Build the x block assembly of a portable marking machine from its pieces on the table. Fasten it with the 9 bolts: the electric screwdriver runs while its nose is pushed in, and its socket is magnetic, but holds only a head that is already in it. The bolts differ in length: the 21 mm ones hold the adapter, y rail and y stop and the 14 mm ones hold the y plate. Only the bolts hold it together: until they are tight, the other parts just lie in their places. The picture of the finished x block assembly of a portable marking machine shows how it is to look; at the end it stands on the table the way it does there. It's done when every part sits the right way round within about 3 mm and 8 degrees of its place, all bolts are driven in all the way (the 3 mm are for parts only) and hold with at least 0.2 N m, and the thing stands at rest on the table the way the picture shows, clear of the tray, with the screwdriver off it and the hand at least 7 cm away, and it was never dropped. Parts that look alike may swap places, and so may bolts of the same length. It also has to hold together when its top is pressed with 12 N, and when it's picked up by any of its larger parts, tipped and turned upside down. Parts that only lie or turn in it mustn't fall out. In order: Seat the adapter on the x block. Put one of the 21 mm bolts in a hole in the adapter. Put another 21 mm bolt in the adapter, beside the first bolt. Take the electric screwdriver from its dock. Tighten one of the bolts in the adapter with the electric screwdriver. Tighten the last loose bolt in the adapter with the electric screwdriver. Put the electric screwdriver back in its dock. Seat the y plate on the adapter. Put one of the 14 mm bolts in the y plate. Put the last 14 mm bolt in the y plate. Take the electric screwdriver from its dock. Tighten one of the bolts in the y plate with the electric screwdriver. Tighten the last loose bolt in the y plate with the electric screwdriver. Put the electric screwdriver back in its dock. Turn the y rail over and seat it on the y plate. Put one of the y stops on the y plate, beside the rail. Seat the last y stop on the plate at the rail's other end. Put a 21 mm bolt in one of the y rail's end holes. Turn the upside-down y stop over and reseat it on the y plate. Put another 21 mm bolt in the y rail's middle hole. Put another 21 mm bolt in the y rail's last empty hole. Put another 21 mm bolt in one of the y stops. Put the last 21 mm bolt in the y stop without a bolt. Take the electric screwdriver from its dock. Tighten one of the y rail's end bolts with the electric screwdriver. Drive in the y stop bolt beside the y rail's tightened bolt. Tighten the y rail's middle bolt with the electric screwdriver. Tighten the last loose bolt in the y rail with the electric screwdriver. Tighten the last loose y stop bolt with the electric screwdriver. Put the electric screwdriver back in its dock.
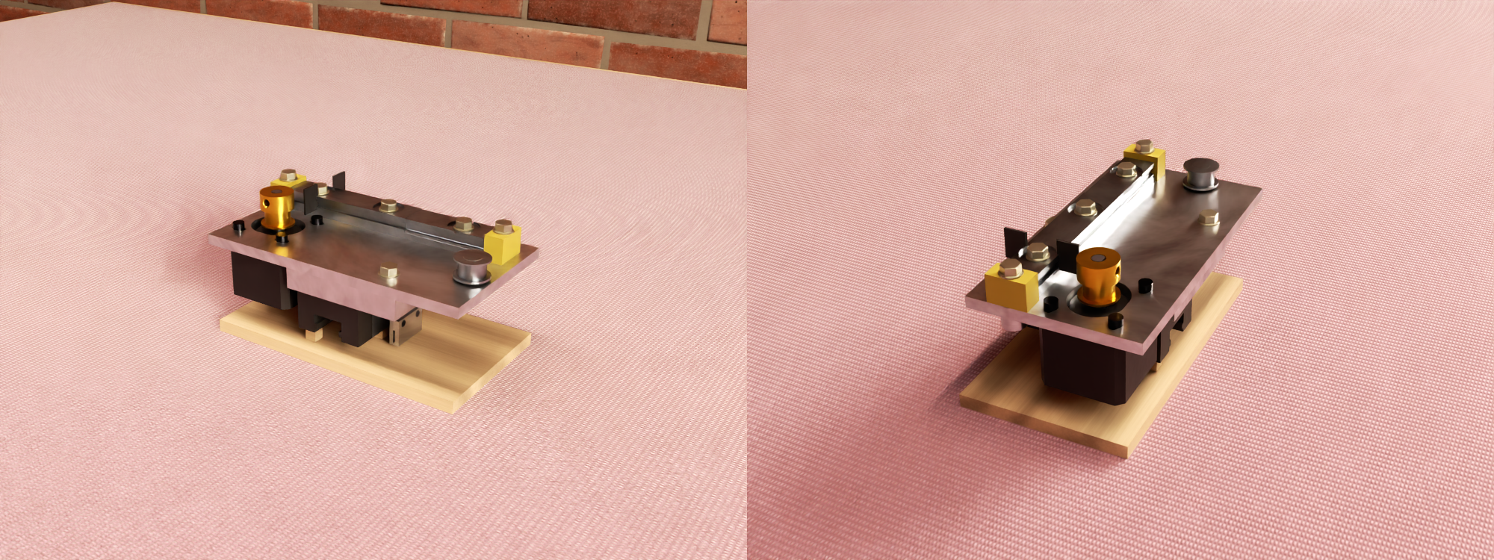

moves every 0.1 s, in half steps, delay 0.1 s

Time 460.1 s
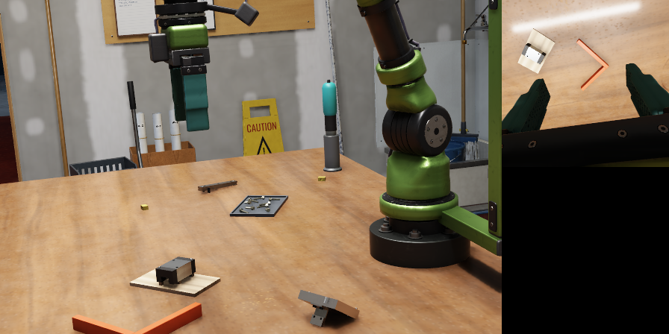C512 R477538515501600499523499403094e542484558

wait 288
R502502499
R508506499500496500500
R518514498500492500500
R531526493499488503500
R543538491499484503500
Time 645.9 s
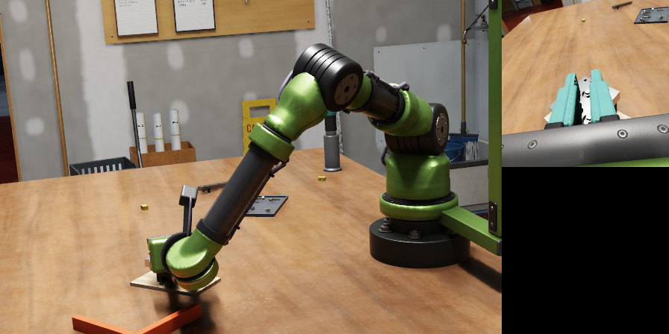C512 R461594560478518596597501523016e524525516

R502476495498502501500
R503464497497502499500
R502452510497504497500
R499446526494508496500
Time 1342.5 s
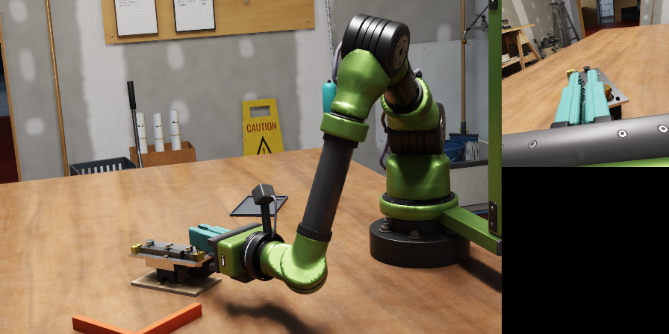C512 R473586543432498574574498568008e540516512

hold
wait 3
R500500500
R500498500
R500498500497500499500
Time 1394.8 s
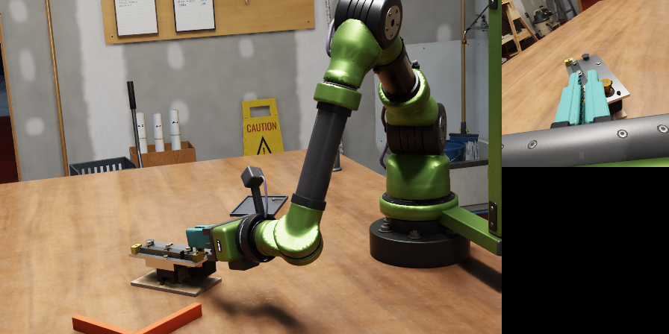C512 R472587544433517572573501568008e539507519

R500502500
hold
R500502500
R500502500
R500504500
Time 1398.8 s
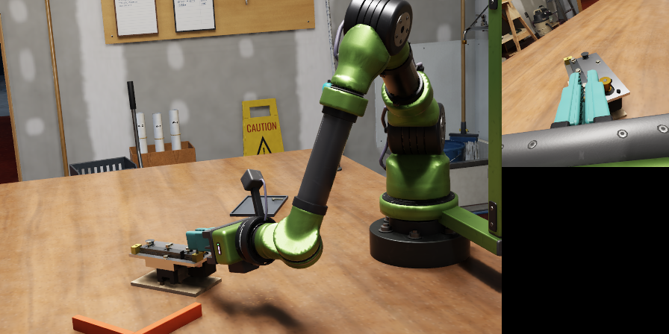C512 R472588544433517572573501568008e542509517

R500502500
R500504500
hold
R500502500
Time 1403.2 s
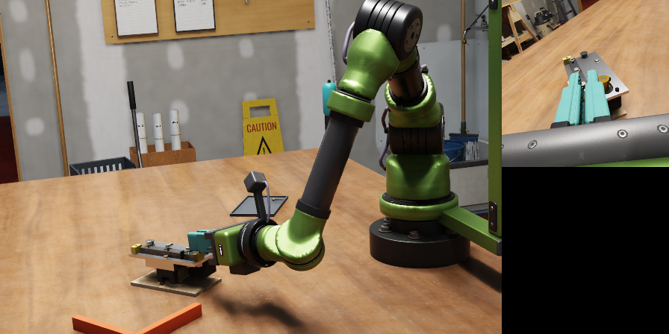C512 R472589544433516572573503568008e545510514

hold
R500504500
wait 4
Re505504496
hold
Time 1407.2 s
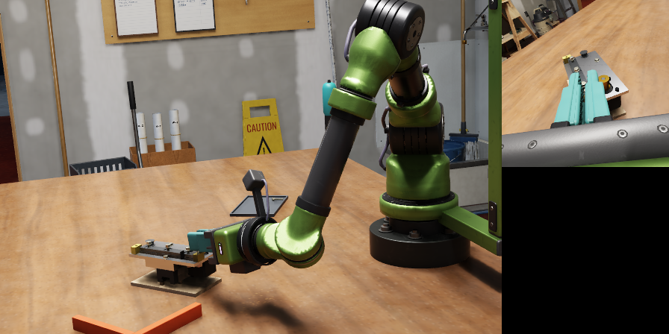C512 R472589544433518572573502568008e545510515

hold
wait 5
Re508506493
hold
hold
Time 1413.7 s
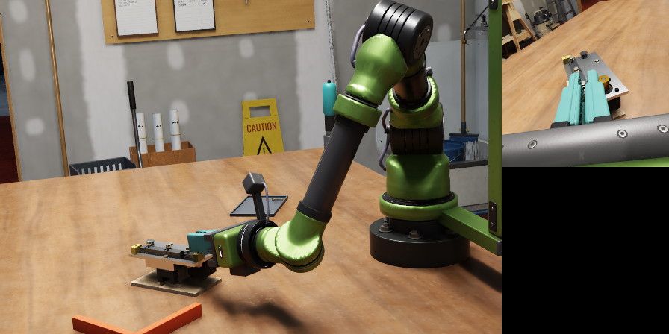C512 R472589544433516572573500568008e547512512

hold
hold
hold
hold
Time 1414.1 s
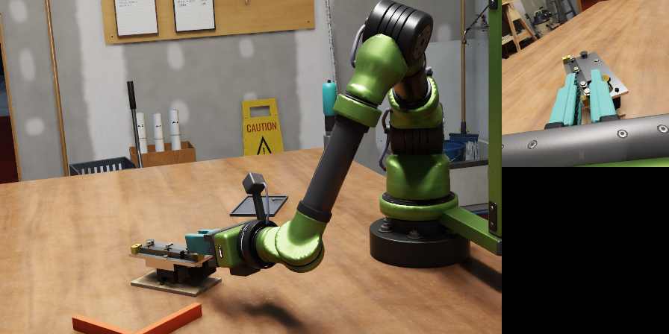C512 R472589544433516572573500568016e547512512

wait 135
R502498499
R503492497
R507484495498502501500e498484513
R512476498495504504500e494472524
R515470505488510507500e488462536
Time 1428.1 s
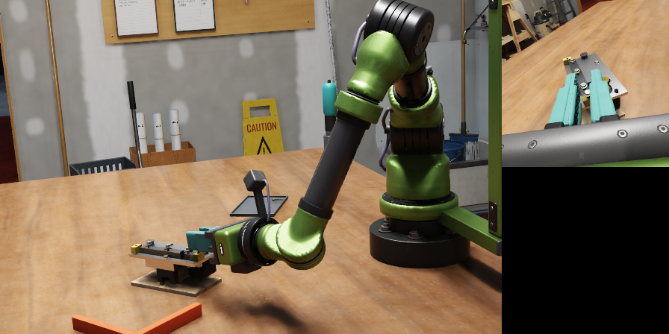C512 R473587544433516573574501568016e548510513

R514470521478518514500e479454548
R512472540466524523500e474452558
R511482560457532528500
R511492572450540533500
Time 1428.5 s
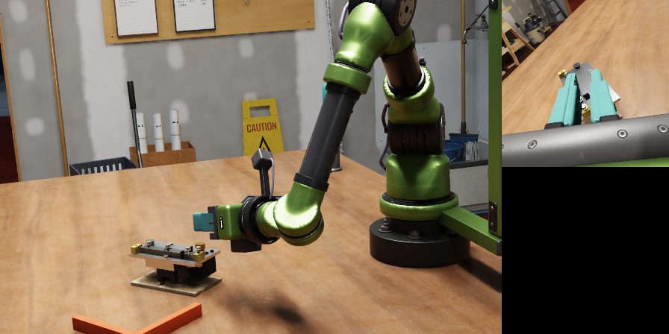C512 R476581548440522577580519557016e544501523

R511498579450544537500
R512500581450546539500
R512502581453548540500
R514502580455550542500
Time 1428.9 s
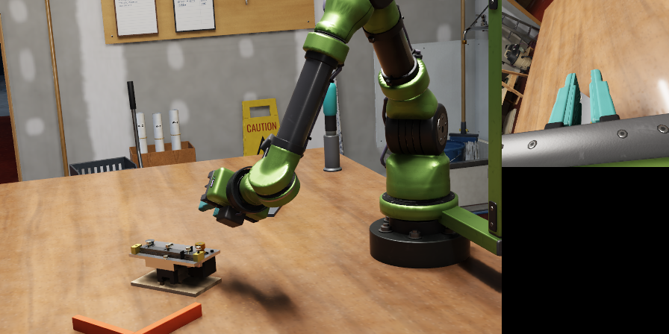C512 R478580564457538582582555517016e541493535

R514502580460552542500
R513504576462554541500
R514506576464556543500
R516506575466558542500
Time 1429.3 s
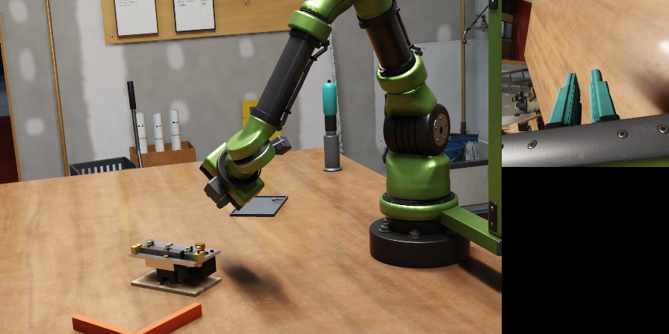C512 R481581581475553581559575469016e540488547

R518504574469560543500
R518504574471562542500
R520504574473564542500
R520504574476564540500
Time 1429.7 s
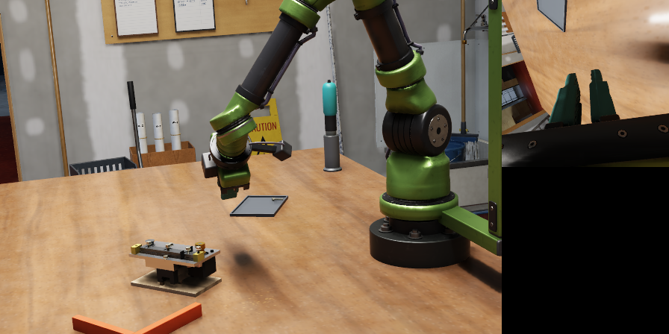C512 R485582597491566574512575435016e540485556

R520506574478566540500
R520508574478568540500
R522510573479568537500
R524512572483570536500
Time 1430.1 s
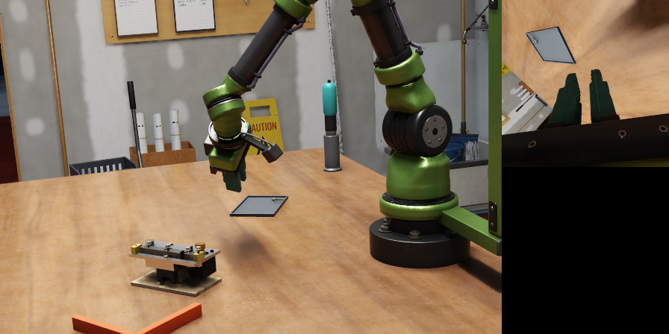C512 R489583612504578563457558431016e539483564

R526512572485572535500
R526512572485572535500
R525512570486572533500
R524512568487574530500
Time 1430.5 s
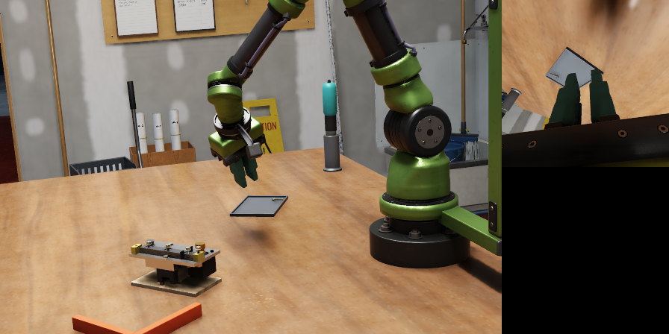C512 R494586628512587548414533461016e536484570

R526512567489576529500
R529512568489576527500
R528514566489576527500
R527518565490578525500
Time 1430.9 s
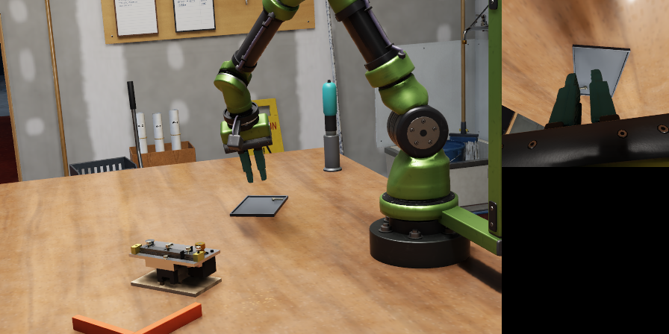C512 R499588643515594532401512512016e531487578

R527520565489580523500
R528520566488580521500
R530520566488578521500
R529520562490576519500
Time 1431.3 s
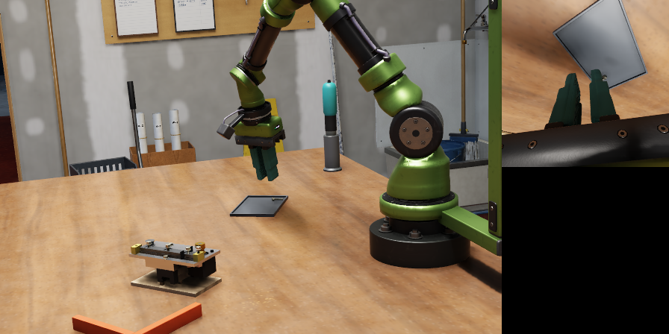C512 R505592657512598515424499565016e525492590

R524516555491568516500
R521514546491556512500
R515512535495540508500
R508508523498524505500
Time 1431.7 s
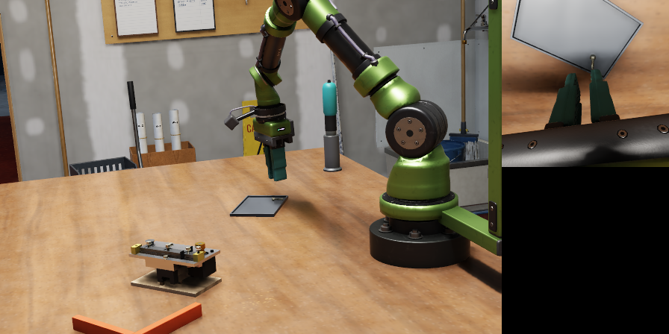C512 R510596669505600503465499594016e522498602

R503504509499510503500
hold
hold
hold
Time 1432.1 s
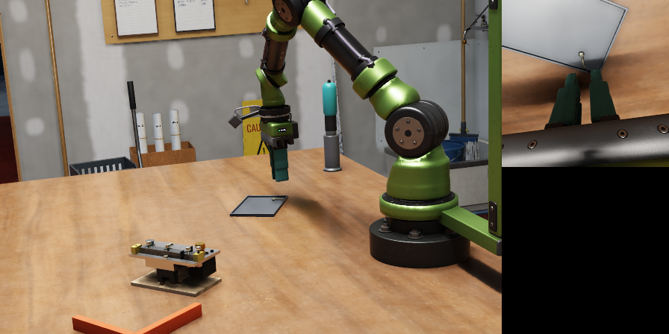C512 R511597672503600501476500597016e522500605

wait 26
R498502501
R495506498
R490512495
R483518493
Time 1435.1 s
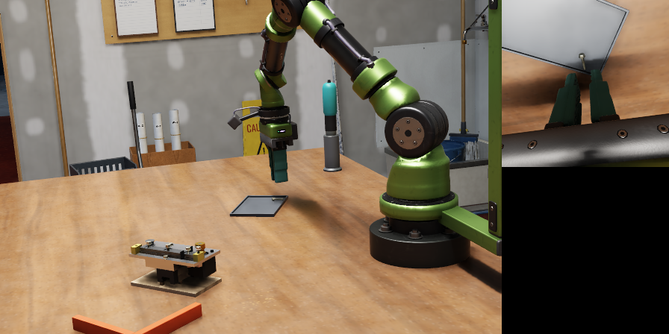C512 R510598671503600501476500597016e521501605

R478524493
R476528494
R478530493
R482528496
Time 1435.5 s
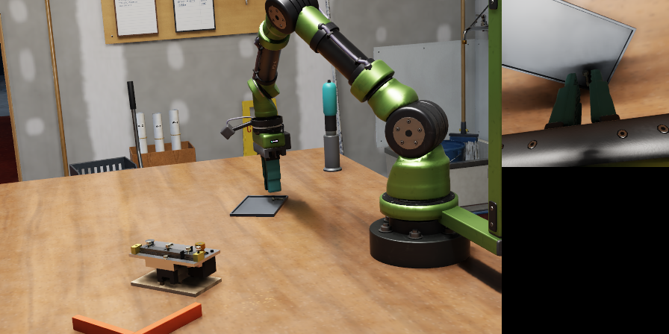C512 R506604670503600501476500597016e519503606

R489524498
R496518499
R500512500
R502508499
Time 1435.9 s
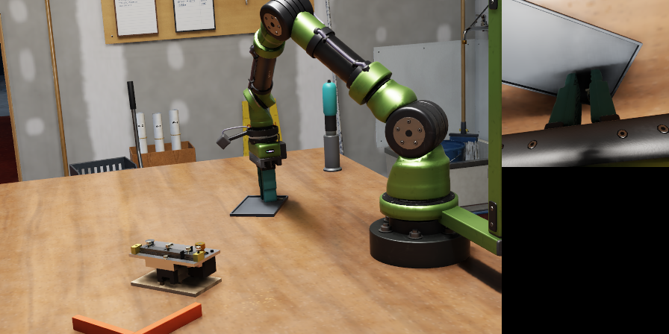C512 R504608670503600501476500597016e516506607

R499506498
hold
R500502500500500500484
hold
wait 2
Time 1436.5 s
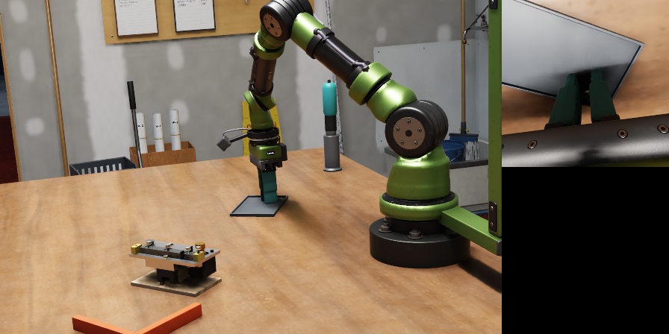C512 R504609670503600501476500597016e516506607

hold
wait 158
R500498500
R500490500
R497478497501498502500
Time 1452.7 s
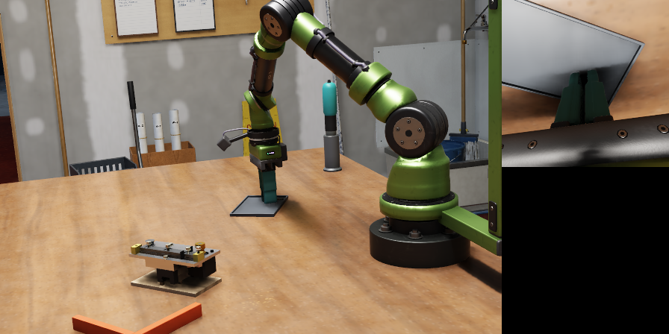C512 R504609669503600501476500597008e516506607

R491464488497494503500
R485456476492488507500
R473452461485480512500
R463456443480474516500
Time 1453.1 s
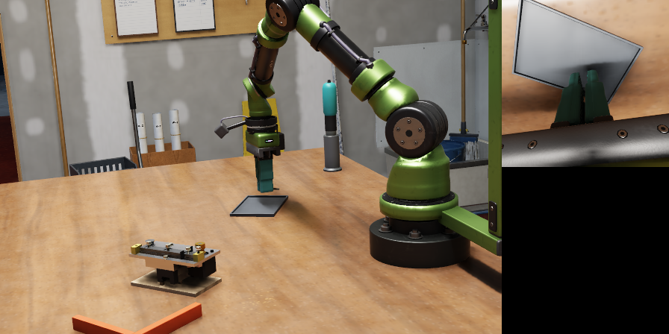C512 R501601666499600497469502595008e519502604

R455460427475468520500
R451466416470462522500
R447470413468460522500
R447472413468460524500
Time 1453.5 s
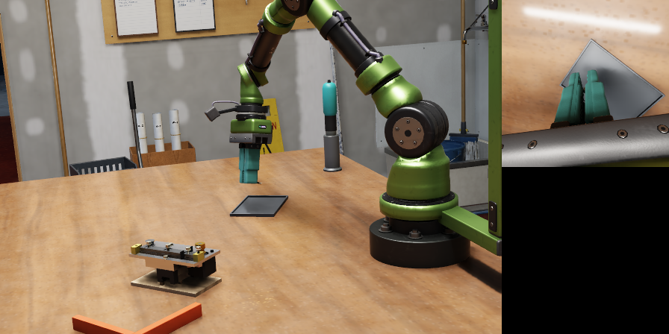C512 R492593650488597477446513583008e525496602

R448472408466460523500
R452472407466462523500
R452476407465462521500
R454478408463462522500
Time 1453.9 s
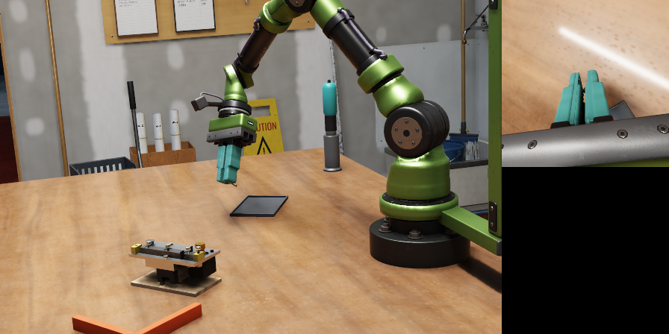C512 R481587630483585450422519559008e527496604

R459480409463462520500
R462482407463462520500
R462482405463464520500
R461484403462466518500
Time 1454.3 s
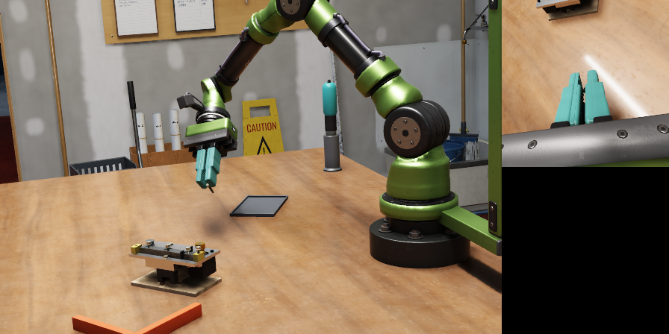C512 R472583610490566425406519529008e524500607

R464486405461466516500
R466490406459466515500
R469492407459468515500
R473496412460470512500
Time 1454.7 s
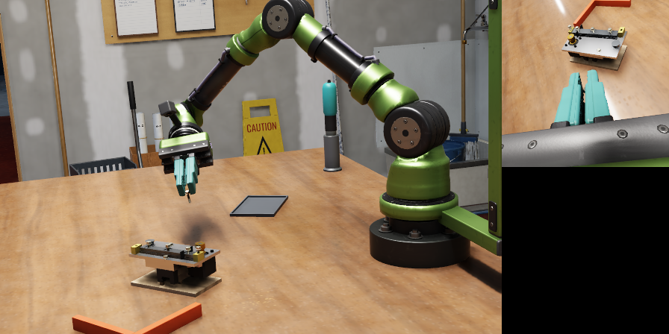C512 R465580590505541409401512500008e517508610

R479498423465474510500
R484500438470480506500
R488500455481486505500
R492500473488492502500
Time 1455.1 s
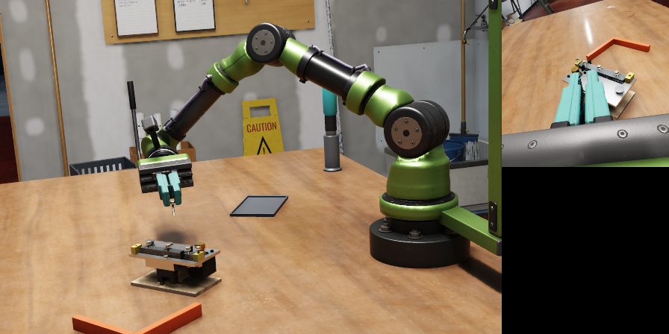C512 R461579574520519404402503480008e509520612

R496500489
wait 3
R500500500
hold
hold
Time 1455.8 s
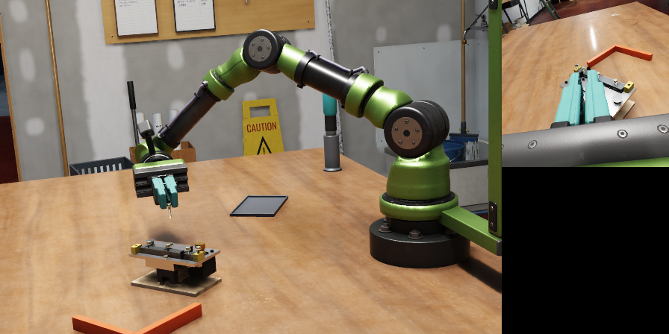C512 R460579572522516404402501478008e507522611

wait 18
R499500498
R496502495
R490504489
R484506480
R477508470
R468510465
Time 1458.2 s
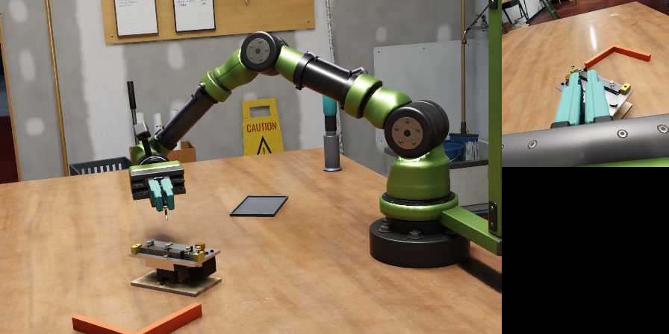C512 R458580570522516404403501478008e505523610

R464512460
R464514460
R467514463
R477512470
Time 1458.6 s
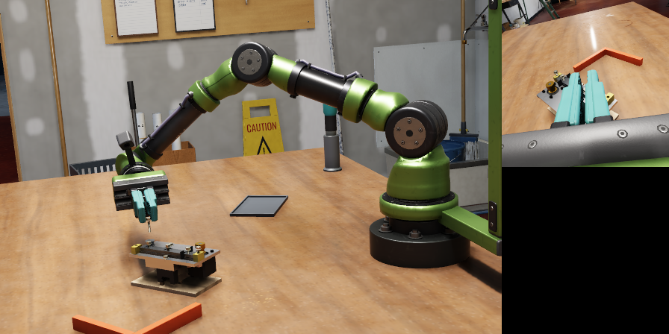C512 R451582561522516404403501478008e501528605

R484508480
R490506489
hold
R497500499
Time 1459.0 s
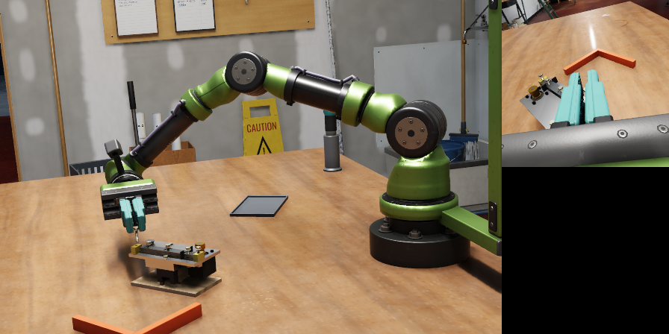C512 R447585557522516404402501478008e498531602

hold
R500500500
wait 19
R500502500
R501506502
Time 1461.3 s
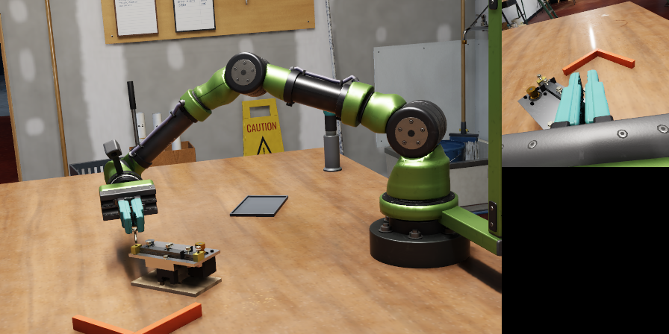C512 R447585556522516404402501478008e498531602

R501508502499500498500
R500508500
R500508500
R500510500
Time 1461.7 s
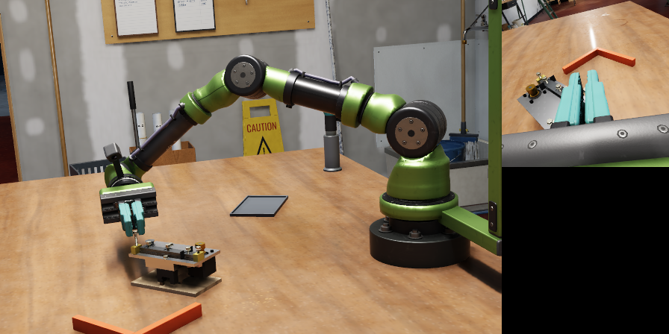C512 R447586557522515404402502478008e498533602

R500510500
hold
R500504500
R500506500
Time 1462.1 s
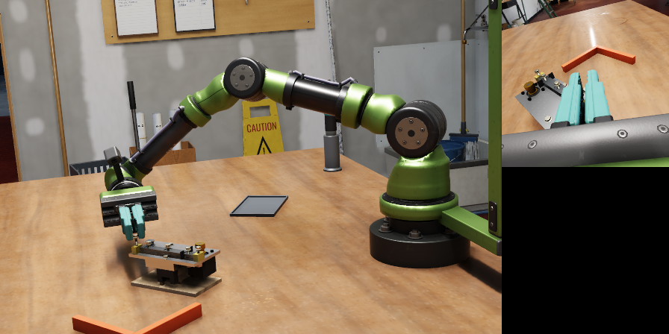C512 R447587557522515404402502478008e497534602

R500508500
R500508500
hold
hold
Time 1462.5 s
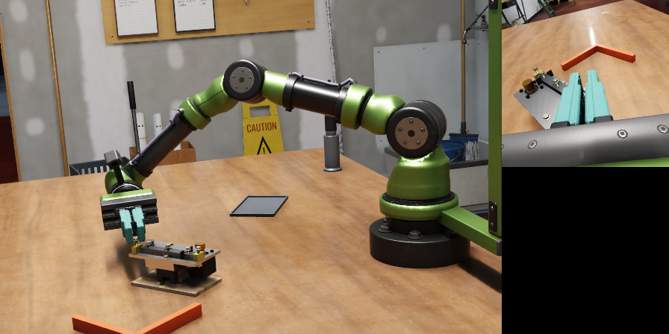C512 R447589557522515404402502478008e497535602

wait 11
R503500501
R503498503
R504500505
R504502505
R503502503
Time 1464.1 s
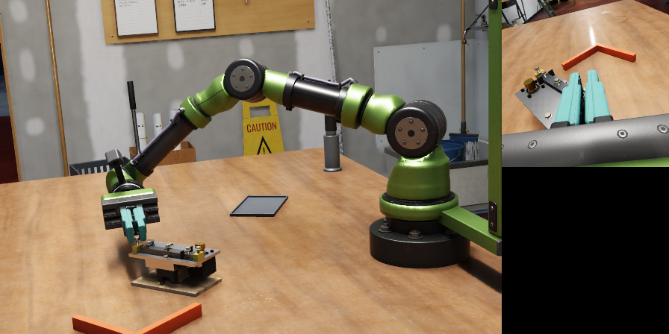C512 R448589557522515404402502478008e497534603

R503504503
R503506501
R502508499
R502510499
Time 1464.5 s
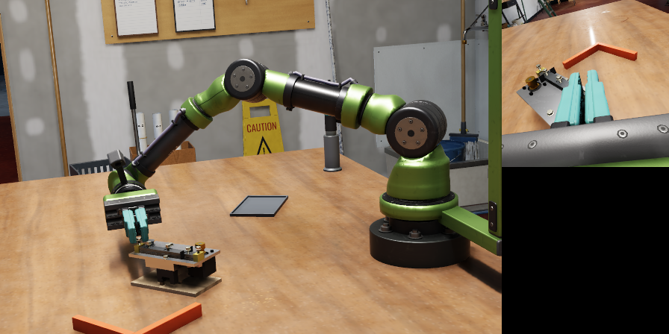C512 R448589558522515404402502478008e497534603

hold
hold
hold
R502508499
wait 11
R502504499
R502502499
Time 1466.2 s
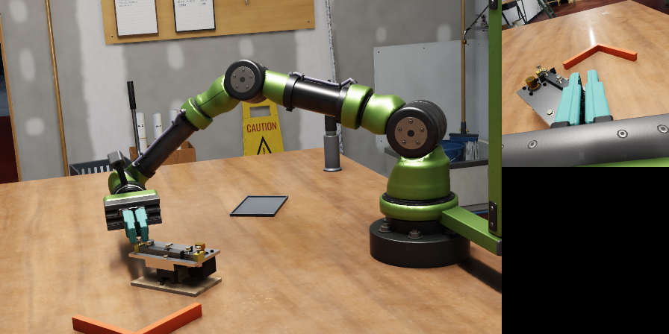C512 R448589558522514403402502478008e497535603

hold
R503502501504500499500
R503504501
R502506499
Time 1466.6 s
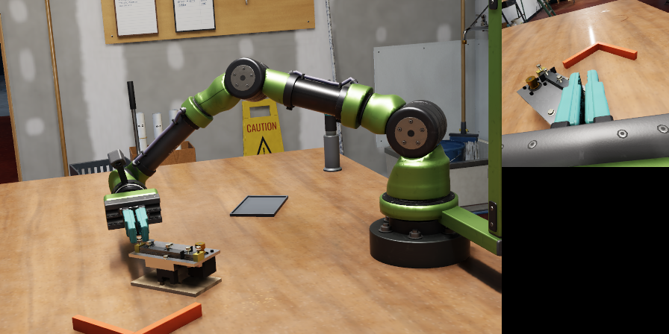C512 R448589558522516404402502479008e498534603

R500508500
hold
hold
R502508499
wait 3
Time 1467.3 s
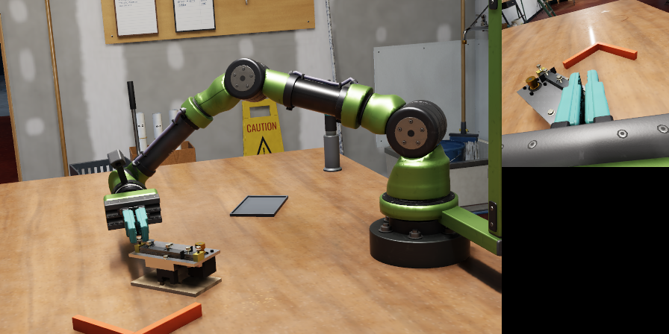C512 R448589558522515404402503478008e498534603

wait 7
R502504499
R502502499
R503500501503498501500
R503500501501498502500
R501502502
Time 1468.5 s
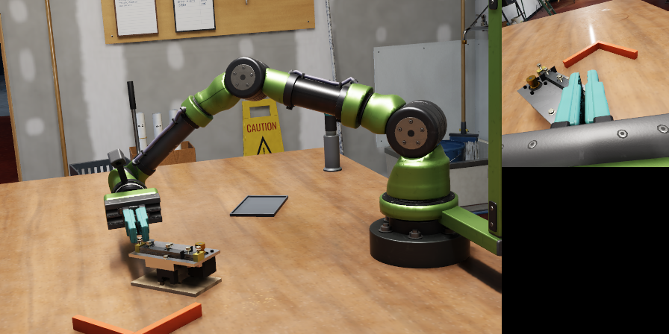C512 R449589558522517404403502478008e498534603

R500506500
hold
hold
R500508500
hold
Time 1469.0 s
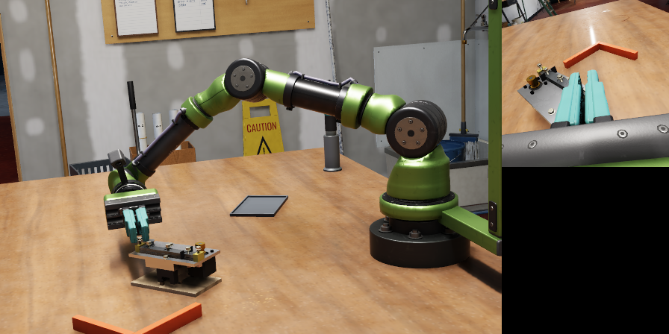C512 R448589558522516404403502478008e498534603

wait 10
R503506501
R503502501
R503500501500500500500
R501500502495500498500
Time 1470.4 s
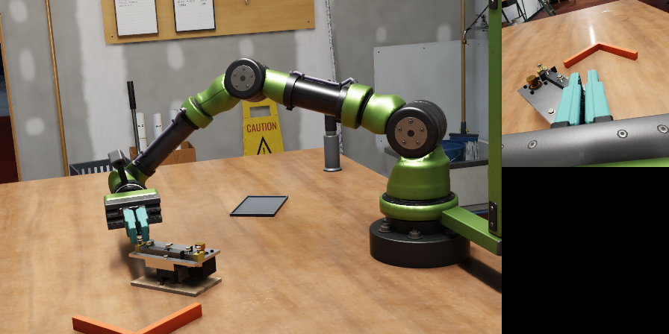C512 R449589558522516404403502478008e498534603

R500502500
R500504500497500499500
R500506500
hold
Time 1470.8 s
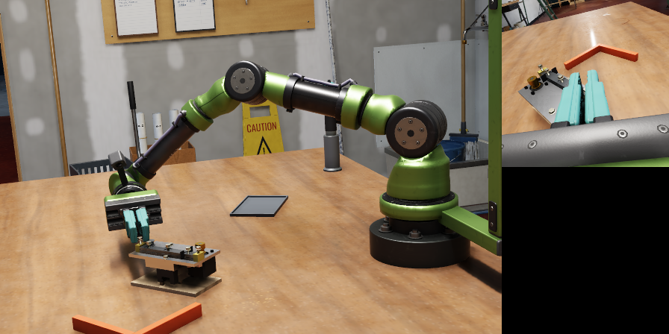C512 R448589559522513403403502478008e497535604

hold
R502508499
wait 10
R503502501
R502500499
